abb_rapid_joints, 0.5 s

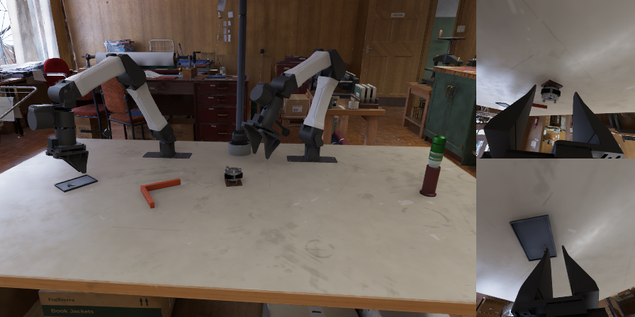R joints -31 28 83 63 88 3, 387 -490 63, 12 -3 -99, 56 83 4, 24. L joints 50 -20 133 35 91 0, 236 97 82, 36 -39 -85, 76 65 2, 68. Camera 1361 104 476, -94 -8 -35, -8 100 0
T_ROB_R: MoveAbsJ [-31.5,27.6,82.7,62.9,88.0,3.0], vmax, fine, tool0;
T_ROB_R: g_MoveTo 23.8;
T_ROB_L: MoveAbsJ [49.8,-20.3,133.1,35.3,91.2,-0.3], vmax, fine, tool0;
T_ROB_L: g_MoveTo 67.9;

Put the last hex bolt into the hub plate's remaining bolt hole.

T_ROB_R: MoveAbsJ [-35.6,42.3,64.3,72.8,88.8,3.4], vmax, fine, tool0;
T_ROB_L: g_MoveTo 68.5;
